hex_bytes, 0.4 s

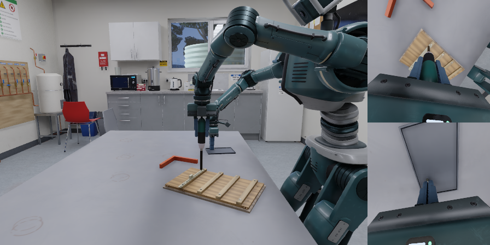R 151 388 1267, -1 100 0, 10 0 -100, 2. L 69 224 922, -1 100 0, 100 1 -7, 30. Base. Camera 404, 0 19 98, 100 1 0

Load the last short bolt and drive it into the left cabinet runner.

800800800800800800FFB80080180D800800800FFF800800800
